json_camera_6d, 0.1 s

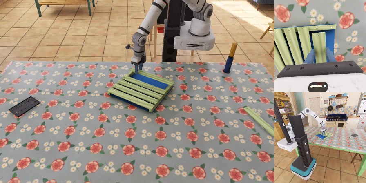R 10 -137 1469, -1 77 64, 51 -55 66, 39. Base. Camera 1672, 0 -77 -64
{"arm": {"position": [0.010, -0.137, 1.469], "rotation": [-0.860, -0.334, 0.385, 0.510, -0.549, 0.662], "gripper": 0.039}, "base": [0.000, 0.000, 0.000]}

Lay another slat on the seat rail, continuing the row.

{"arm": {"position": [-0.007, -0.134, 1.477], "rotation": [-0.854, -0.346, 0.388, 0.520, -0.542, 0.660], "gripper": 0.024}, "base": [0.000, 0.000, 0.000]}
